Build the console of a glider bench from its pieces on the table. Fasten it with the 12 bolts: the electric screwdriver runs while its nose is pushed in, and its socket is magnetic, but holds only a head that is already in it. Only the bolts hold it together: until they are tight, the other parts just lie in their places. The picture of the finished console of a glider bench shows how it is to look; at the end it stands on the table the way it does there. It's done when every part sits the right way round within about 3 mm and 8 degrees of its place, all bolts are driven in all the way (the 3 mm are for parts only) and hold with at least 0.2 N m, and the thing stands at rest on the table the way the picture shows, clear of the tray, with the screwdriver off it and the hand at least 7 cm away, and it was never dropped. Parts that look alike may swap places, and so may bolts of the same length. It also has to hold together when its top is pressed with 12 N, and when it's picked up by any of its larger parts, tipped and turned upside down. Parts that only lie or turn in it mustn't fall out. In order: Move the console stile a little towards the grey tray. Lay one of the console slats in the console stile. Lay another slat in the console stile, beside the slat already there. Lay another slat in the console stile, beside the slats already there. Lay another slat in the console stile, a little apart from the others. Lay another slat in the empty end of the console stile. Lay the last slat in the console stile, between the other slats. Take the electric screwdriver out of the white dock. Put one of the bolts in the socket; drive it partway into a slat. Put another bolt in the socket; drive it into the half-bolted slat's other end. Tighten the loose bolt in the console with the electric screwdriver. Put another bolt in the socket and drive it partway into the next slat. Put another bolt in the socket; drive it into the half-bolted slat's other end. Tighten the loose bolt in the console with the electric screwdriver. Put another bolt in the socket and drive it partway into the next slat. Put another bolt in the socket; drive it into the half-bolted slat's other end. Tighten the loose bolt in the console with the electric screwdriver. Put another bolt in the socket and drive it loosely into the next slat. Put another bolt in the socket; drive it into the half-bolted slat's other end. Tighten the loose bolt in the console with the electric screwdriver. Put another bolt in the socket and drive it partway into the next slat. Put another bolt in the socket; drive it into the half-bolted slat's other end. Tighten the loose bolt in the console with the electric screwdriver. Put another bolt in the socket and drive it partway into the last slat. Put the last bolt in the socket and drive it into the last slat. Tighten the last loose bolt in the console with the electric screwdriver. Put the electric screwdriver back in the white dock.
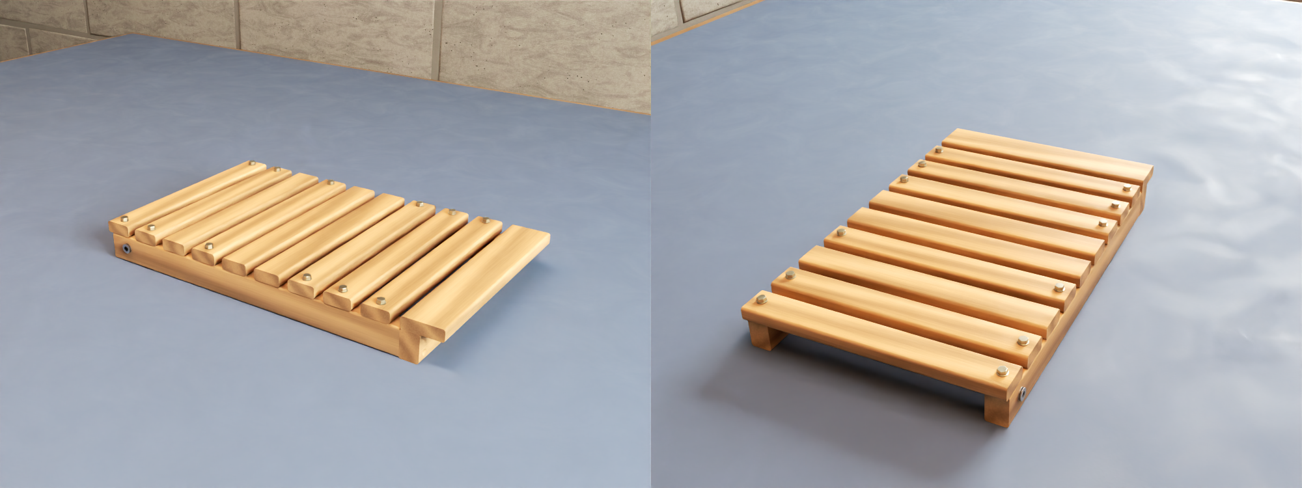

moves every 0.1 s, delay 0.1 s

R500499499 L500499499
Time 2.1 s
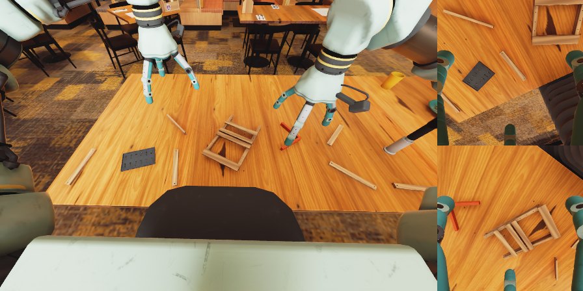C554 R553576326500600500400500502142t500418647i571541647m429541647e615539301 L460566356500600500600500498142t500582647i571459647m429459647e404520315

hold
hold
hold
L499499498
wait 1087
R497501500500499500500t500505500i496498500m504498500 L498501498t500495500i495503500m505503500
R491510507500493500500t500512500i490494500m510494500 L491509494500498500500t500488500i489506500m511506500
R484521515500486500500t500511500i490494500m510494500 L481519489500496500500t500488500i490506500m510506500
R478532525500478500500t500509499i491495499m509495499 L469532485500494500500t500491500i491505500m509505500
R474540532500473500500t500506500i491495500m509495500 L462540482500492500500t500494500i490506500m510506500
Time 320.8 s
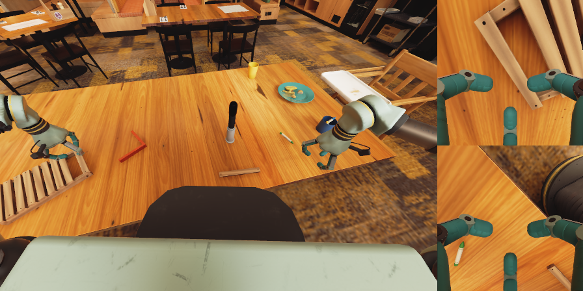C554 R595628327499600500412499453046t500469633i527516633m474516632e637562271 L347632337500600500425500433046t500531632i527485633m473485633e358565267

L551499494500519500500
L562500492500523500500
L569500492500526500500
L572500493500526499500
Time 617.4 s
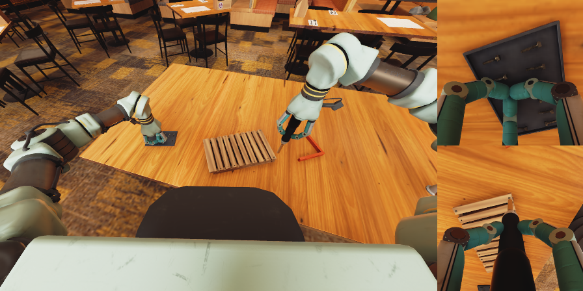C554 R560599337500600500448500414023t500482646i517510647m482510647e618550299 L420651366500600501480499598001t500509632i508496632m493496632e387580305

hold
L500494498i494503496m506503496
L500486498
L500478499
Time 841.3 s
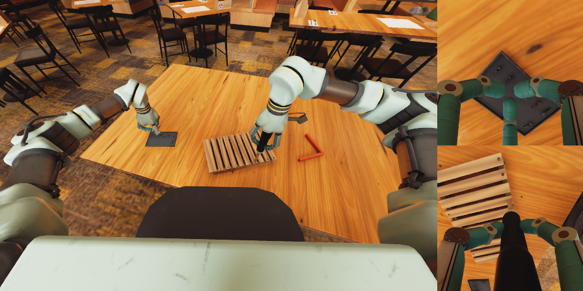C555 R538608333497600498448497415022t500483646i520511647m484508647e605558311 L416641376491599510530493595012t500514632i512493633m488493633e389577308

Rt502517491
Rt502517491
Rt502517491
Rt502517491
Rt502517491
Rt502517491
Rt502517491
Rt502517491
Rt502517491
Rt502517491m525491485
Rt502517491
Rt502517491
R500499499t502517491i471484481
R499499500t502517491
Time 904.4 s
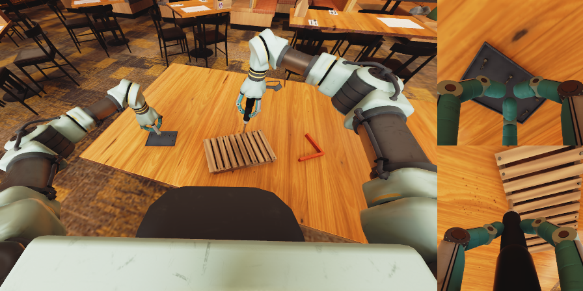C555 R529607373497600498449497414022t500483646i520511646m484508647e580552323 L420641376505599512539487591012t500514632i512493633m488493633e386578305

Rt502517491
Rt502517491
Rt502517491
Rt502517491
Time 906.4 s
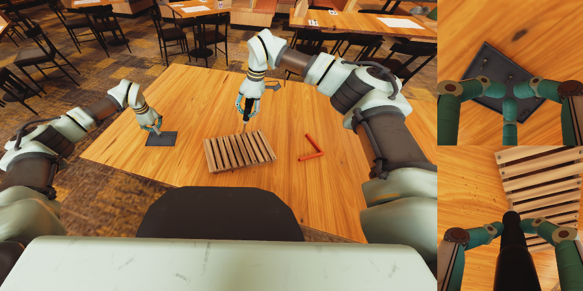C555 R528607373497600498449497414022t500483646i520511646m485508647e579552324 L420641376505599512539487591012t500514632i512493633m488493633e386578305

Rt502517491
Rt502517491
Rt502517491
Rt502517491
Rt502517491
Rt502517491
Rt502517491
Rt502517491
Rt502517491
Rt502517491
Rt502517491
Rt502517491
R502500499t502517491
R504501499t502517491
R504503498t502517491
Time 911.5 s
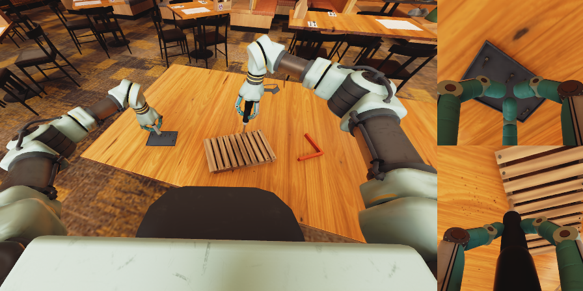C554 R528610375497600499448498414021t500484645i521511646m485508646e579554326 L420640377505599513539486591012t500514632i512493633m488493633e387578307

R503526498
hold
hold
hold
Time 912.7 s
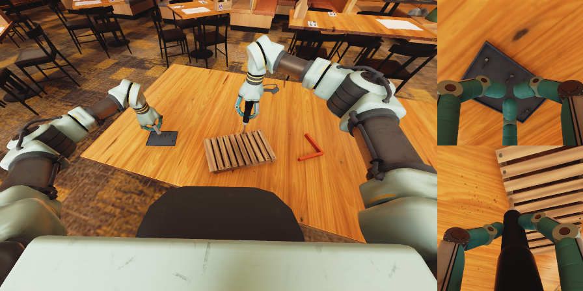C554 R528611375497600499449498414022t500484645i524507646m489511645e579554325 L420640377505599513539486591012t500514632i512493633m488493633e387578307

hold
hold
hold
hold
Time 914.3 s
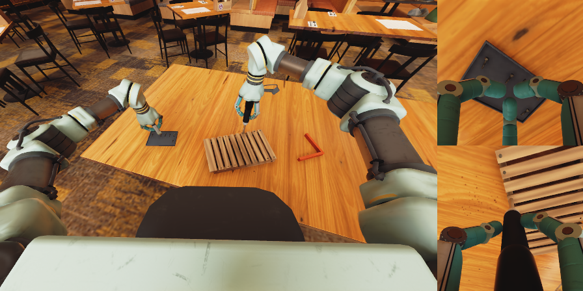C554 R528611375496600500449498414033t500477645i528510647m483514646e580555325 L420640377505599513539486591012t500514632i512493633m488493633e387578307

Rt500493501i500505500
Ri497502500m496500501
hold
R504526497498500499500i497500500
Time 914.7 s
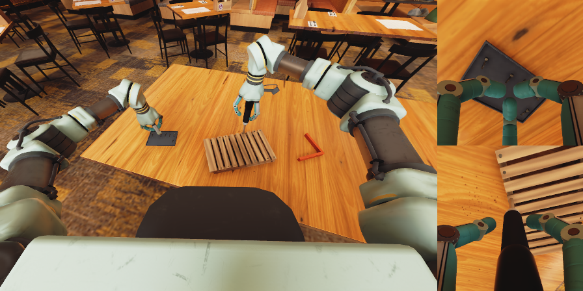C554 R528611375496600499448498414044t500471646i527515647m475515647e579555325 L420640377505599513539486591012t500514632i512493633m488493633e387578307

R506526497497500497500m499500500
hold
Rt500502500i498499500m503498500
Rt500505500i496498500m505497500
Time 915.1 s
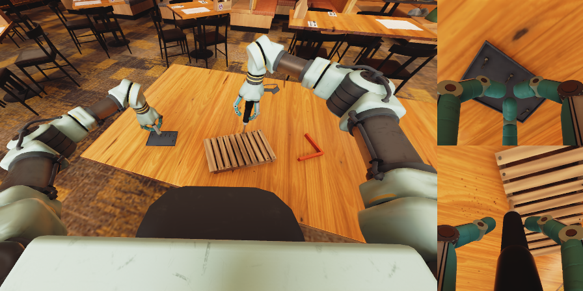C554 R529611375498600498448498414043t500471646i526515646m474515647e579554326 L420640377505599513539486591012t500514632i512493633m488493633e387578307

R504525496498500499500i496498500
Rt500505500i496498500m505497500
Rt500505500i496498500m505497500
Rt500505500i496498500m505497500
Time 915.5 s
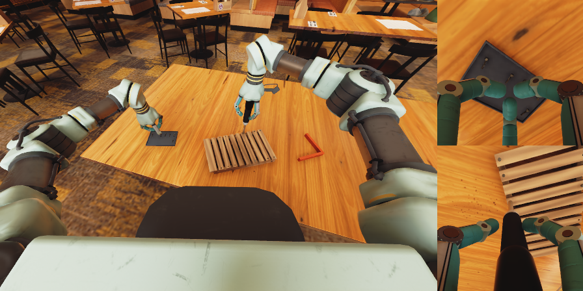C554 R529611375499600498448498414031t500477646i522513647m481511647e579554326 L420640377505599513539486591012t500514632i512493633m488493633e387578307

Rt500505500i500500499m505497500
Rt500505500i501500499m501499499
Rt500505500
Rt500506497i490494497m510494495
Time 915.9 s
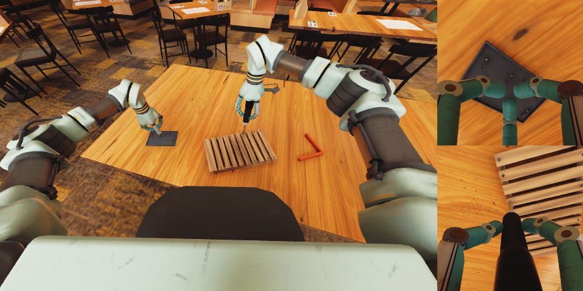C554 R529611375499600498448498414027t500482647i523513646m482511647e579554326 L420640377505599513539486591012t500514632i512493633m488493633e387578307

Rt500513493i480489491m520488489
Rt500520488i472484484m528483482
hold
Rm527485482
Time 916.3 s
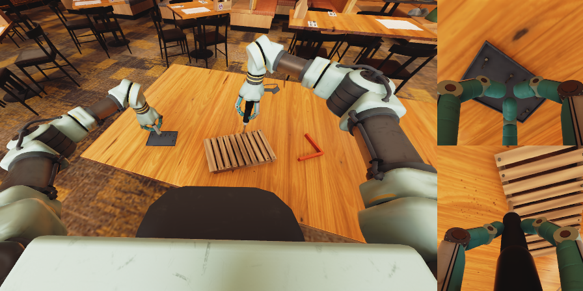C554 R529611375499600498448498414023t500483646i520511646m484508646e579554326 L420640377505599513539486591012t500514632i512493633m488493633e387578307

hold
hold
hold
hold
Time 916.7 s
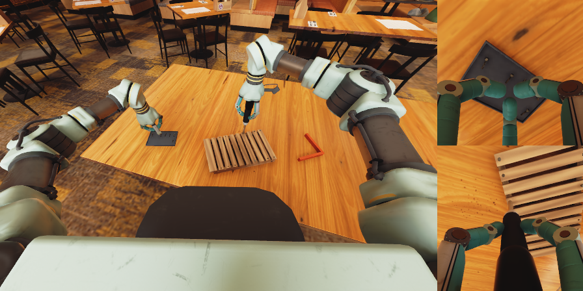C554 R529611375499600498448498414023t500483646i520511646m484508646e579554326 L420640377505599513539486591012t500514632i512493633m488493633e387578307

hold
hold
hold
hold
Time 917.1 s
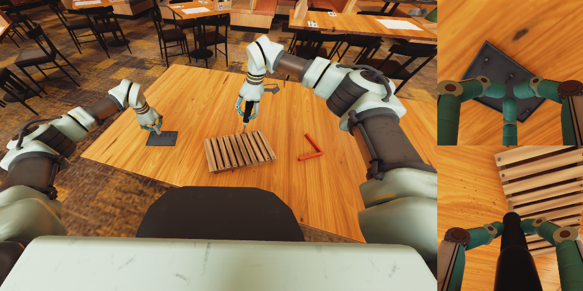C554 R529611375499600498448498414023t500483646i520511646m484508646e579554326 L420640377505599513539486591012t500514632i512493633m488493633e387578307

hold
hold
hold
hold
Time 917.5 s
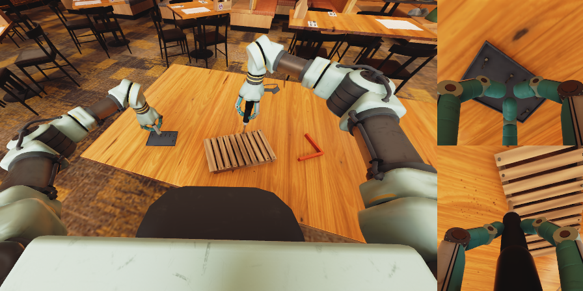C554 R529611375499600498448498414023t500483646i520511646m484508646e579554326 L420640377505599513539486591012t500514632i512493633m488493633e387578307

R503524497
R503515496500500499500
R503504494502500499500e506507498
R504499494
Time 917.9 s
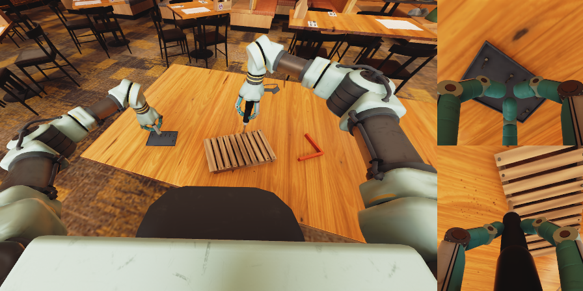C554 R529611374499600499449499414023t500483646i520511646m484508646e580554325 L420641377505599512539487591012t500514632i512493633m488493633e387578307

R505497494503500501500
R510497490505500505500
R516499484509500510500
R522502480513500514500
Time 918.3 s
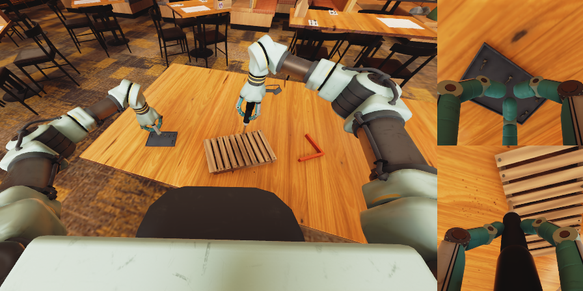C555 R530610371496600503449500414023t500483646i520511646m484508647e587557321 L420641376505599512539487591012t500514632i512493633m488493633e387578305

R525505478515500516500
R525507477515501517500
R524509478515501517500
R521507481512501514500
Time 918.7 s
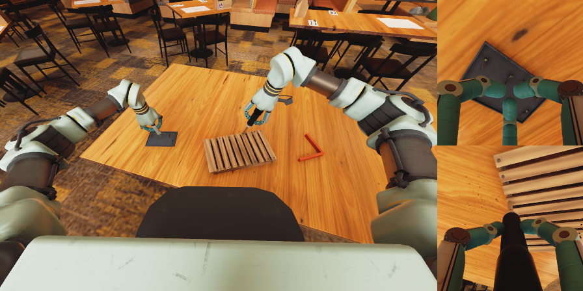C554 R537611366477595520448505415023t500483646i519512646m483508647e607568308 L420641376505599512539487591012t500514632i512493633m488493633e386578305

R517503485509500510500
R510493490503500503500m528486481
R502483495498500498500
R492474503493500491500m527486482
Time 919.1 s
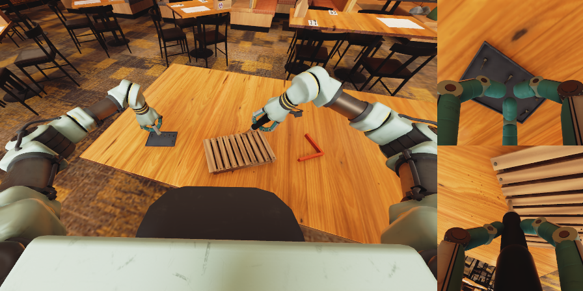C554 R541612362467590529447508415022t500483646i520511647m484508646e614571301 L420641376505599512539487591012t500514632i512493633m488493633e386578305

R484470511488500487500
R479470518486500483500
R476474521484500482500i473485483
R474480523484500482500
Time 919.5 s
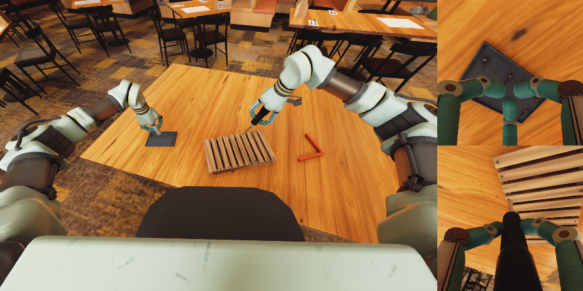C555 R537604365480597516448504414022t500483646i520511647m484508646e600558314 L420641376505599512539487591012t500514632i512493633m488493633e386578305

R473486523485500483500m527487482
R480491517490500487500
R489494509
hold
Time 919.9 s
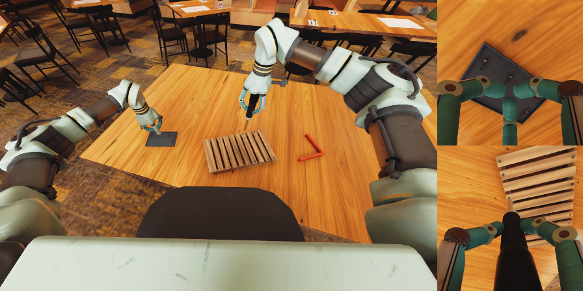C555 R529600372499600500449499414022t500483646i520511647m484508646e581547323 L420641376505599512539487591012t500514632i512493633m488493633e387578305

hold
hold
hold
R500498499500500500500t500519489
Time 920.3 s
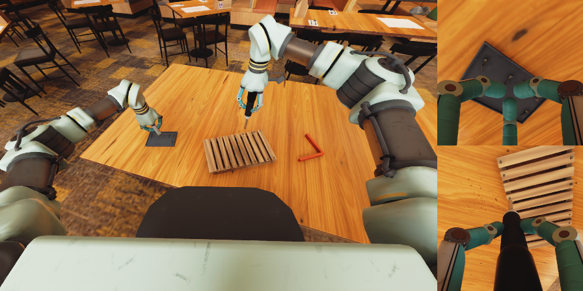C555 R529600372500600500449500414022t500483646i520511647m484508646e580547323 L420641376505599512539487591012t500514632i512493633m488493633e386578305

hold
hold
hold
hold
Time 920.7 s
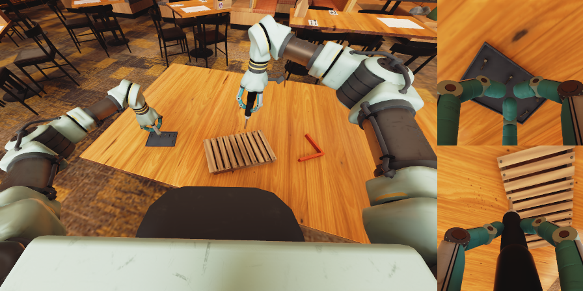C555 R529600372500600500449500414022t500483646i520511647m484508646e580547323 L420641376505599512539487591012t500514632i512493633m488493633e386578305

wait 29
R502495493
R504490481
R507487466
R511489450499500500500
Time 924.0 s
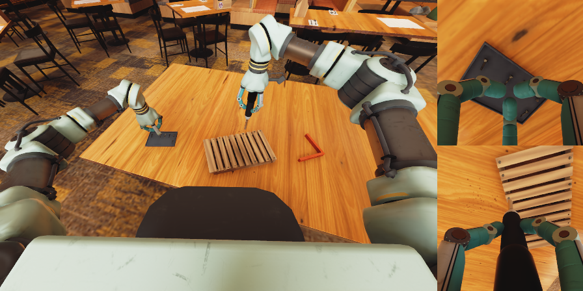C555 R530598368500600500449500414022t500483646i520511647m484508646e584546322 L420641376505599512539487591012t500514632i512493633m488493633e386578304

R514493440
R516495435
R516495434
R516494434498501501500
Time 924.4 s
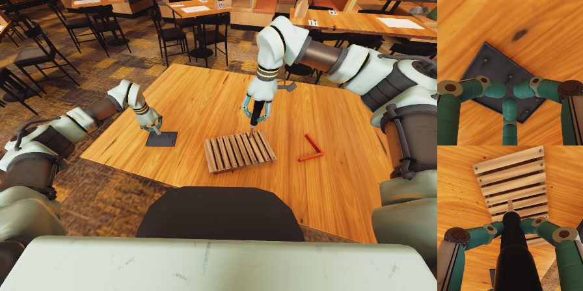C555 R534596351500600500449500414022t500483646i520511647m484508646e596547316 L420641376505599512539487591012t500514632i512493633m488493633e386578305

R514498442m527488483
R509507460
R505515478499500500500
R501517491i473484482
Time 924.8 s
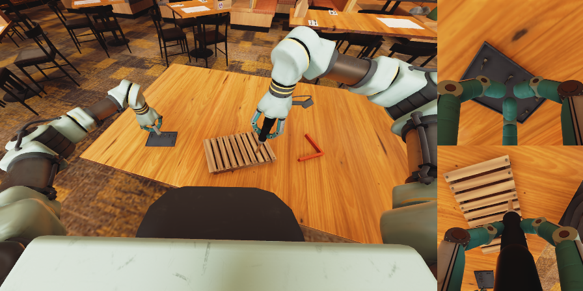C554 R538597334499600499448499415022t500483646i520511647m484508646e604550312 L420641376505599512539487591012t500514632i512493633m488493633e386578305

R499513497
hold
hold
hold
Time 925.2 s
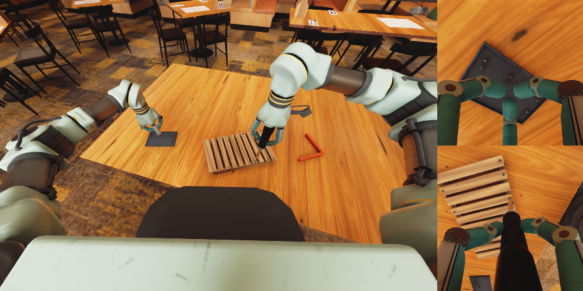C555 R538602333499600498448498415022t500483646i520511646m484508646e604553311 L420641376505599512539487591012t500514632i512493633m488493633e386578305

hold
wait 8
Ri472485482
hold
hold
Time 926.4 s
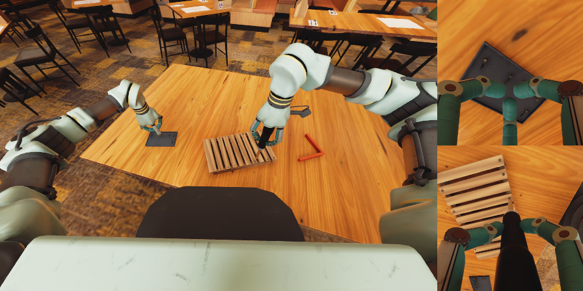C555 R537602333499600498448498415022t500483646i520511646m484508647e604553312 L420641376505599512539487591012t500514632i512493633m488493633e386578305

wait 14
R501500499
R501505499
R502509499t501518490
R501510499
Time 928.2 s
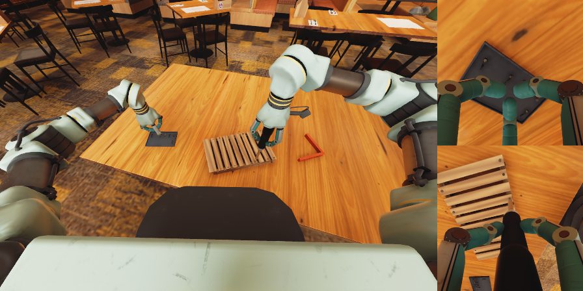C555 R538604333499600498448498415022t500483646i520511646m484508647e604554311 L420641376505599512539487591012t500514632i512493633m488493633e386578305

R501508499
R501506499
R501504499
hold
